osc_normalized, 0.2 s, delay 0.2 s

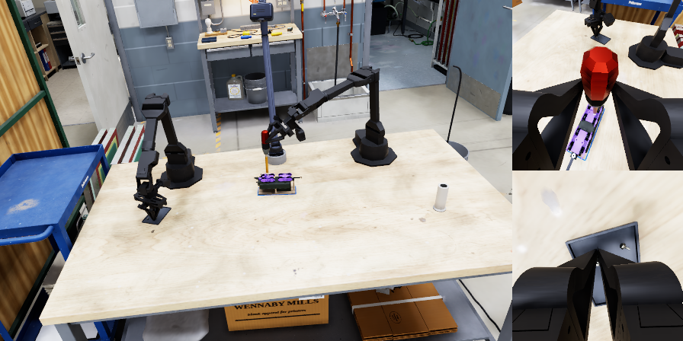R 382 -552 15, 2 -1 -100, -57 -82 0, 2. L 250 -53 249, 19 -82 -54, -97 -22 -1, 30. Camera 1719 -132 1003, -85 1 -52, 7 99 -9

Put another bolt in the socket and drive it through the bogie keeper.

[0.000, 0.000, 0.000, 0.000, 0.000, 0.000, 1.00, -0.005, 0.002, 0.085, -0.003, -0.001, -0.003, 0.39]
